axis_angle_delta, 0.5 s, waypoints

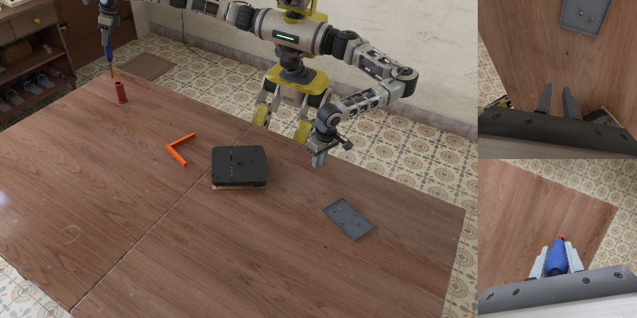R 473 -633 1059, 19 -24 -95, -82 -58 -2, 30. L 451 330 857, 0 0 -100, 92 -39 0, 20. Base. Camera 1359 561 1748, -61 -37 -70, -53 85 1

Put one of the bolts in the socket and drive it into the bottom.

right position: 0.1 -0.1 1.7; rotation: -0.65 -0.76 -0.02 6.4; gripper: 0.0
left position: 0.0 0.0 0.1; rotation: -0.25 -0.92 0.29 0.1; gripper: 2.0
base: 0.0 0.0 0.0
